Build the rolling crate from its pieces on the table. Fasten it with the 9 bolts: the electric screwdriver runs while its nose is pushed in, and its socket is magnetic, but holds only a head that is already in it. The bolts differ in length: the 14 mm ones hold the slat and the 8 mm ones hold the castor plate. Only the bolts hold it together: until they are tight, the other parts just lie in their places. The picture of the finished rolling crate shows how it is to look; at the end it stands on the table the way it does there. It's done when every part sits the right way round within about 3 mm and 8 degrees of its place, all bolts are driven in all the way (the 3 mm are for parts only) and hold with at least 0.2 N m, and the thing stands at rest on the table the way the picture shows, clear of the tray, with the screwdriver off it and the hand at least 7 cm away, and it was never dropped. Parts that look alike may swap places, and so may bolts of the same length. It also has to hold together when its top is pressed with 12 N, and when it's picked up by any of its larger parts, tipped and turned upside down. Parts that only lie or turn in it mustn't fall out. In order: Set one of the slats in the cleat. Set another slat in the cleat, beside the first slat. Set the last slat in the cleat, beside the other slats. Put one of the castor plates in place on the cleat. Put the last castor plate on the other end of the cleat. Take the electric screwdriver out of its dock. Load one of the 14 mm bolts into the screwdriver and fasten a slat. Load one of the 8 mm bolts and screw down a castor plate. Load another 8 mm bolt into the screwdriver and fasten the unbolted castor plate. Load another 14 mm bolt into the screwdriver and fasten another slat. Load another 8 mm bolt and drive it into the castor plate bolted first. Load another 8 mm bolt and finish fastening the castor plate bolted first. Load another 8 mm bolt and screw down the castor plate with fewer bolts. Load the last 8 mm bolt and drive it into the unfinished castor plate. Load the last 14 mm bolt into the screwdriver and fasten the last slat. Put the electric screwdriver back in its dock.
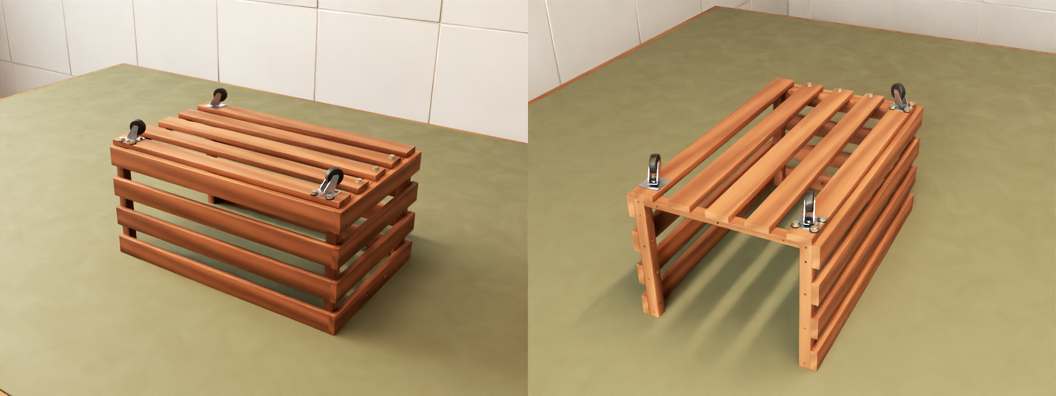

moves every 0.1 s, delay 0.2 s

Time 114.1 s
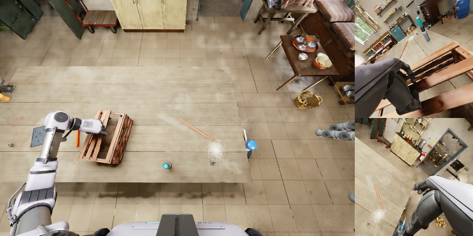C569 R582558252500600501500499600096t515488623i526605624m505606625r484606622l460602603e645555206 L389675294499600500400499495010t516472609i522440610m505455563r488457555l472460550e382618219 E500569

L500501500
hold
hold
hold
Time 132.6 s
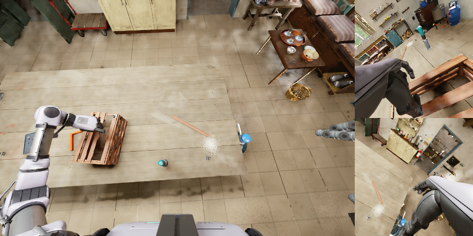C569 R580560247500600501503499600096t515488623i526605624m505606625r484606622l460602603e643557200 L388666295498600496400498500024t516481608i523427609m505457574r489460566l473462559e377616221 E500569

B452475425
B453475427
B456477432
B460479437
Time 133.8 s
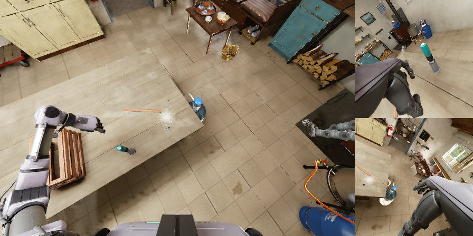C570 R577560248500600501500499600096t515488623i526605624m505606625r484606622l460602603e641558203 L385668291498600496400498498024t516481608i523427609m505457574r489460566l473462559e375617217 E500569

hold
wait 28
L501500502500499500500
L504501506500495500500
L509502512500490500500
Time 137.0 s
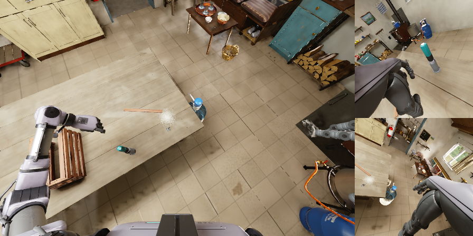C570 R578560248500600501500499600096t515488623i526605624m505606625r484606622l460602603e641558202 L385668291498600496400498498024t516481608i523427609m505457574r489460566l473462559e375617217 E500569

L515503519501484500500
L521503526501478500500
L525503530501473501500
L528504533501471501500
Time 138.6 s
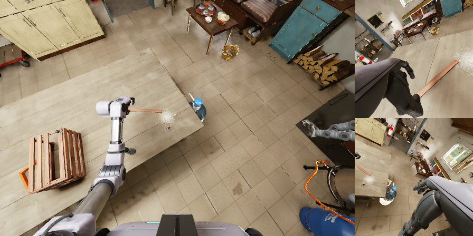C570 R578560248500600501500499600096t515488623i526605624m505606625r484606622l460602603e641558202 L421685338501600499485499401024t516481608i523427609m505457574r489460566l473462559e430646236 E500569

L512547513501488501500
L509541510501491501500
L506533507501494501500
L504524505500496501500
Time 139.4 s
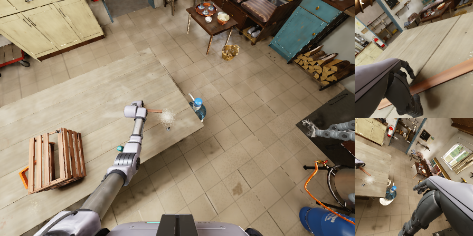C570 R578560248500600501500499600096t515488623i526605624m505606625r484606622l460602603e641558202 L429714347500600499513499401024t516481608i523427609m505457574r489460566l473462559e444641248 E500569

hold
L500500500
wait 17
L500501501
L500504501501500500500
L500506502
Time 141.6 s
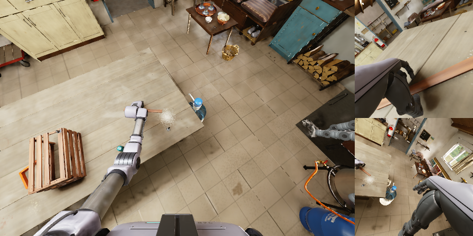C570 R578560248500600501500499600096t515488623i526605624m505606625r484606622l460602603e641558202 L429715347500600500513500401024t516481608i523427609m505457574r489460566l473462559e444641248 E500569

L500506501
L500504501
L500503500
hold
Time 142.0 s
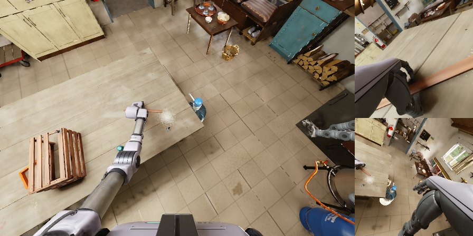C570 R578560248500600501500499600096t515488623i526605624m505606625r484606622l460602603e641558202 L429717348500600500513500401024t516481608i523427609m505457574r489460566l473462559e444640249 E500569

hold
Lt500498500
Lt500495500i500504500
Lt500494500i500505500
Lt500496500
Li500505500
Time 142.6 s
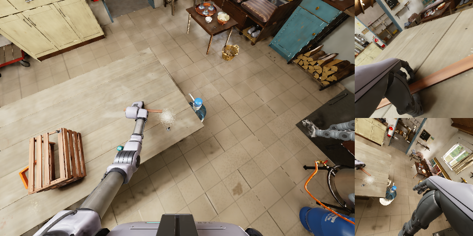C570 R578560248500600501500499600096t515488623i526605624m505606625r484606622l460602603e641558202 L429718348500600500513500401022t516479608i523427609m505457574r489460566l473462559e444640250 E500569

Li500505500
Lt500499500i500505500
Lt500498500i500505500
Lt500497500i500505500
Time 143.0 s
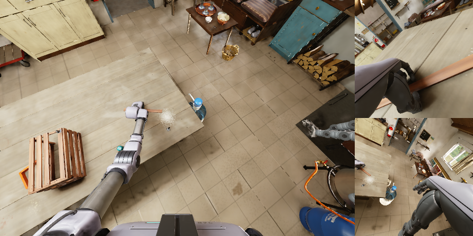C570 R578560248500600501500499600096t515488623i526605624m505606625r484606622l460602603e641558202 L429718348500600500513500401015t516475608i523434609m505457574r489460566l473462559e444640250 E500569

Lt500497500i500505500
Lt499500500i500501500
Lt500497498i500503498m500500499r500500499l500500499
Lm500500497r500499498l500500498
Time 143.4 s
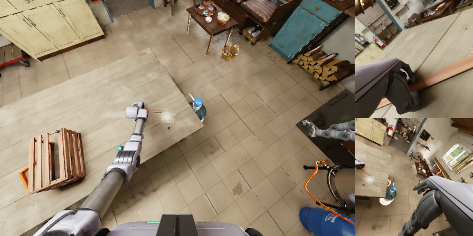C570 R578560248500600501500499600096t515488623i526605624m505606625r484606622l460602603e641558202 L429718348500600500513501401010t516473609i522439610m505457574r489460566l473462559e444640250 E500569

Lt501495498i500505498r500500497
Lm500500497r500500497l500500498
Lt501496499m500500498r500500498
Lt501495499m500500498l500499498
L501500500i500506497m500500498r500499498
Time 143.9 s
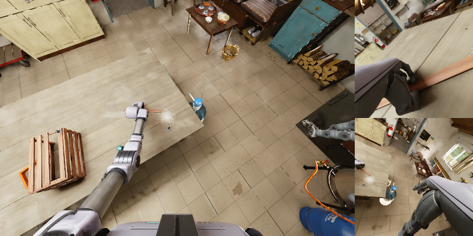C570 R578560248500600501500499600096t515488623i526605624m505606625r484606622l460602603e641558202 L429718348500600500513500401009t515472608i522439610m505457570r489460562l473462557e444640250 E500569

L501498500t501493498i499507497l500499498
L501496500t501492498i499508497m500500498r500499498
L500494500t501491497i499508496
L500491500t501490497i499509496m500499498r500500498l500500499
L500489501i499510495m500499498r500500498l500500498
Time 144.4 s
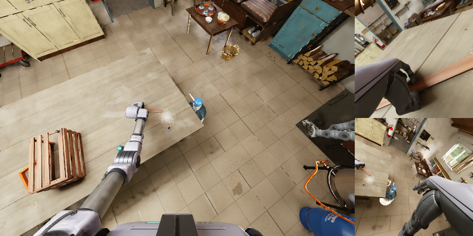C570 R578560248500600501500499600096t515488623i526605624m505606625r484606622l460602603e641558202 L430717348500600500513500401009t515472609i522440610m505457568r488459560l473461555e444640249 E500569

L500489501t502489496
L500489500t502488495i499511494m500500498r500499499
L500490500i499511493r500499499l500499499
L500493500t502487494i499512493m500500498r500499499
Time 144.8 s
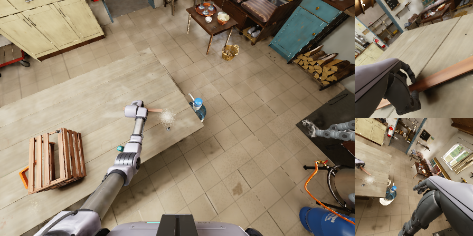C570 R578560248500600501500499600096t515488623i526605624m505606625r484606622l460602603e641558202 L430713348500600500513500401010t515472609i522440610m505456566r488459558l473461553e445641247 E500569

L500496501t502486494r500499498l500499499
L500498500
Lm500499499l500500499
hold
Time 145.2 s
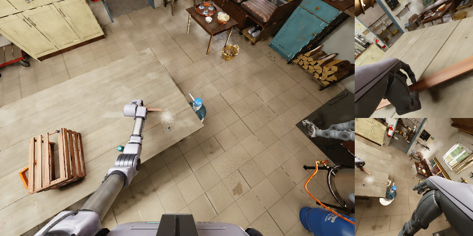C570 R578560248500600501500499600096t515488623i526605624m505606625r484606622l460602603e641558202 L430710348500600500513500401010t515472609i522440610m505456564r488457557l472460552e445642246 E500569

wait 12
Lt503486494
hold
hold
hold
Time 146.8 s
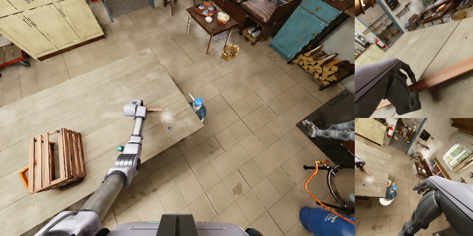C570 R578560248500600501500499600096t515488623i526605624m505606625r484606622l460602603e641558202 L430709348500600500513500401010t515472609i522440610m505455563r488457556l472460551e445642246 E500569

L498495499500502500500
L496488498500504500500
L493476495500506501500
L491465492500509501500
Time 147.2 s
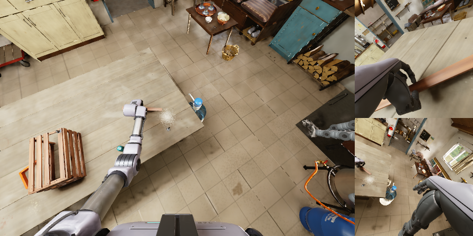C570 R578560248500600501500499600096t515488623i526605624m505606625r484606622l460602603e641558202 L429709348500600500512500401010t515472609i522440610m505455563r488457556l472460551e444642246 E500569

L487456489500512501500
L483451488500515501500
L479450487501518501500
L476453485501521501500
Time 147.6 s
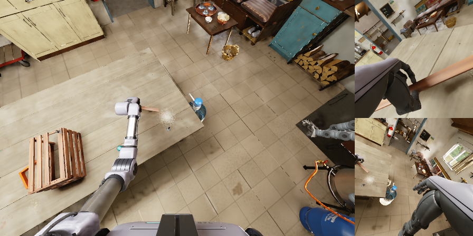C570 R578560248500600501500499600096t515488623i526605624m505606625r484606622l460602603e641558202 L425695345498600501500501400010t515472609i522440610m505455563r488457556l472460551e440645241 E500569

L474458483500524502500
L474465483500525502500
L478475485500521501500
L484484489500515501500
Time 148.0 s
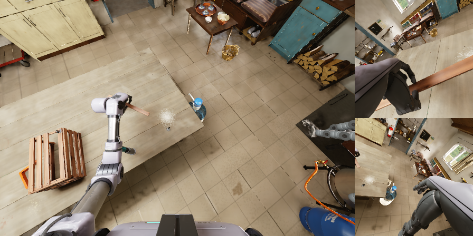C570 R577560248500600501500499600096t515488623i526605624m505606625r484606622l460602603e641558202 L416675338495600504470502405010t515472609i522440610m505455563r488457556l472460551e423644237 E500569

L492491494500508500500
hold
hold
hold
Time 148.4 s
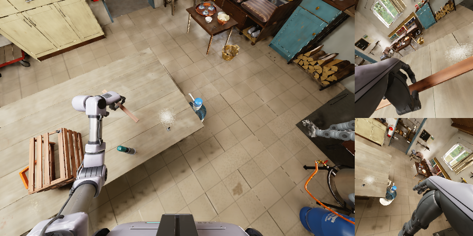C570 R577560248500600501500499600096t515488623i526605624m505606625r484606622l460602603e641558202 L409667334494600506449502414010t515472609i522440610m505455563r488457556l472460551e410640235 E500569

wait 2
B500501501
B500506509
L499500500 B499516525
B497527543
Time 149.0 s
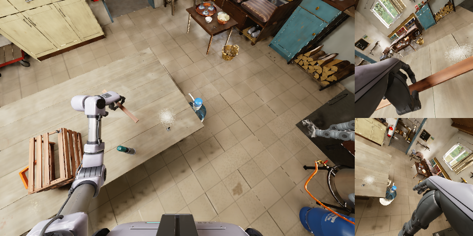C570 R577560248500600501500499600096t515488623i526605624m505606625r484606622l460602603e641558202 L409667333495600505449502414010t515472609i522440610m505455563r488457556l472460551e409640235 E500569

B495536556
L499500500500501500500 B495540562
L500500500 B495539561
B496532552
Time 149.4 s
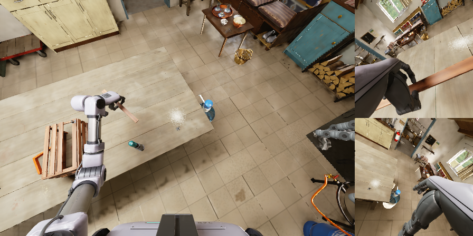C569 R575561251500600500498500600096t515488623i526605624m505606625r484606622l460602603e639558206 L404667333495600505450502413010t515472609i522440610m505455563r488457556l472460551e407640234 E500569

B498522536
B499510517
hold
hold
